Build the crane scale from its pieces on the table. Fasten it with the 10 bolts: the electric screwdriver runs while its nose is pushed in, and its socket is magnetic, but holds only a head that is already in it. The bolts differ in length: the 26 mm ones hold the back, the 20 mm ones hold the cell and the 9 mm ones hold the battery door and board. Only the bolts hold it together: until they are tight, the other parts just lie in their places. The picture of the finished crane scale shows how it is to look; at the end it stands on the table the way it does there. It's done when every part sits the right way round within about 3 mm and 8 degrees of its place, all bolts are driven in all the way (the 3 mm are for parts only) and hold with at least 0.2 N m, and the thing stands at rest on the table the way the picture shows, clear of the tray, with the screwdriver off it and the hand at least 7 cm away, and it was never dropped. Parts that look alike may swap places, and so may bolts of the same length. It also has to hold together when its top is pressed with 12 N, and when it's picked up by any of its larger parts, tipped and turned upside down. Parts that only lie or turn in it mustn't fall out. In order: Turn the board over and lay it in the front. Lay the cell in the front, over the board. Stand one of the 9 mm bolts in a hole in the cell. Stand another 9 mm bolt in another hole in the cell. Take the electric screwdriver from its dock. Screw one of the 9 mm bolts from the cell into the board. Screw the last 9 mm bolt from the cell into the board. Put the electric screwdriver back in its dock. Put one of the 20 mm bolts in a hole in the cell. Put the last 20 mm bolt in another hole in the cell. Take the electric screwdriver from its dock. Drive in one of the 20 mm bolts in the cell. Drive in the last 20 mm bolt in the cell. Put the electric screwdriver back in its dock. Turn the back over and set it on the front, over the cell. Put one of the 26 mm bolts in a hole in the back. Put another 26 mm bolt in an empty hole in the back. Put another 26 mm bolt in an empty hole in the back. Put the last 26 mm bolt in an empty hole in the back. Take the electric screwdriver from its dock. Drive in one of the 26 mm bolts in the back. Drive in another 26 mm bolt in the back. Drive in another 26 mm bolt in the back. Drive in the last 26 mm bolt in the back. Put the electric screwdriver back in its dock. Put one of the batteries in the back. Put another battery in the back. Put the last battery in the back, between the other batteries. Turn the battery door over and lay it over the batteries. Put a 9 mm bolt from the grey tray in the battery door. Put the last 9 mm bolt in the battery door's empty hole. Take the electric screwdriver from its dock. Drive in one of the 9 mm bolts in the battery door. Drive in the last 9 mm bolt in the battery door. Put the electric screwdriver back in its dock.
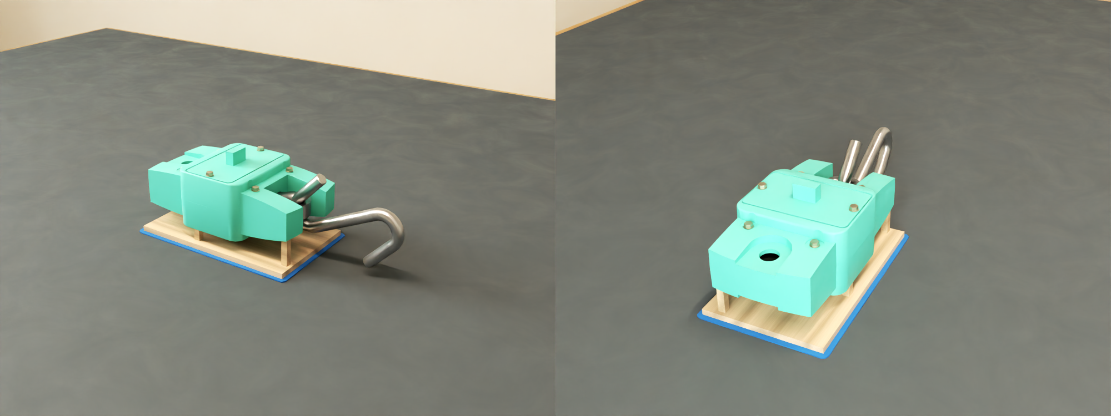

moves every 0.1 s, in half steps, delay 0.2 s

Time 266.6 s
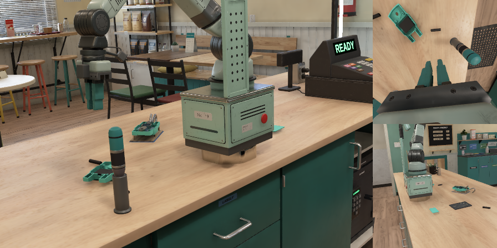C515 R436573577495600492573498432015e482474638

R469512597494498504500
R473512599494498504500
R476514600492498505500
R483514600492498505500
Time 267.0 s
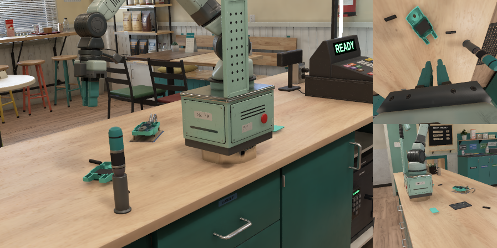C515 R427576601491599485575497434015e482471652

R488516604494498506500
R493514602494498504500
R493514606492500504500
R499516604492498505500
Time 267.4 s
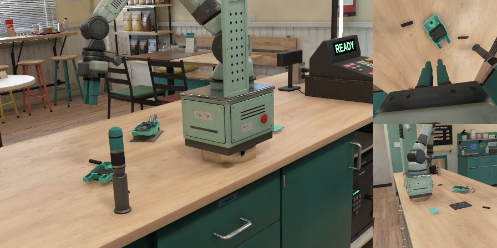C515 R424579623488597479576496435015e483470667

R503520603494498506500
R507520603494498506500
R511518604492498505500
R516518602492498505500
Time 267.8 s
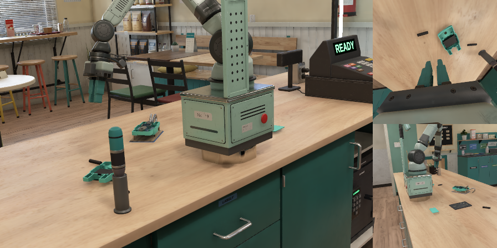C515 R423582646484595473577495436015e486471684

R521520601494498504500
R526520599494498504500
R530518598492498505500
R535516598492500505500
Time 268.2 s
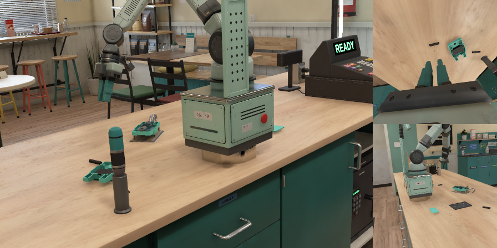C515 R427586667481593468578495438015e493475703

R536514594494498506500
R541516593494498506500
R544516595492498505500
R548516592492498505500
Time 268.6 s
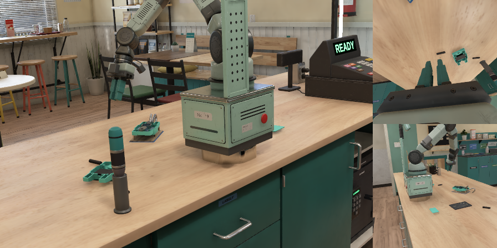C515 R434590689477590462579495439015e505481720

R550518591494498506500
R554520586494498506500
R556522586492500505500
R558522585492500505500
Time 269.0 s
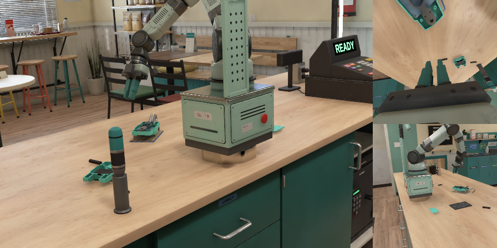C515 R445593708473586457580495441015e522490733

R562520582494498506500
R564520574494498506500
R570522572492498505500
R575522568492498505500
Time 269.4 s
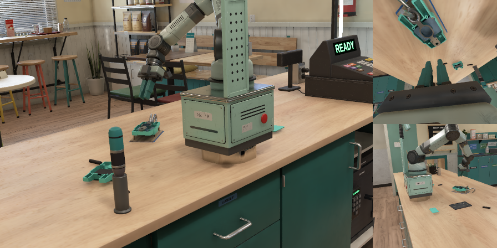C515 R458598726470582452581495442015e538500741

R583524564494498506500
R583524558494498506500
R584524556492498505500e565550502
R583524552492498505500
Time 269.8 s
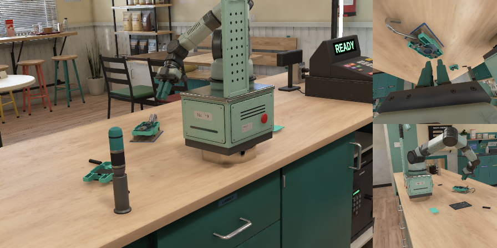C515 R474603741466578446582496443015e553510744

R588526551492498505500
R589526547494498506500
R591526544493498508500
R595528539491498507500
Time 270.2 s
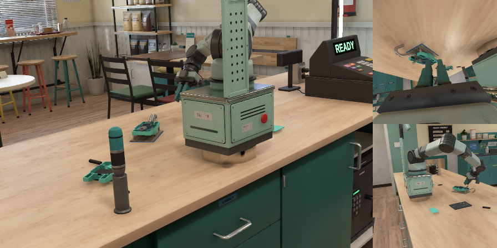C515 R493608752464572441583496444015e567520744

R595528532492498505500
R596530528492500505500
R597534525493500508500
R594538517493498508500
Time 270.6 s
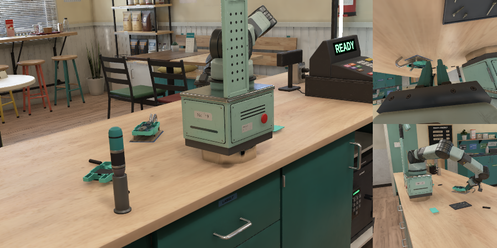C515 R513613760460567437584498445015e576529742

R591540514494498506500
R575538510492498504500
R559536507494498504500
R542536502
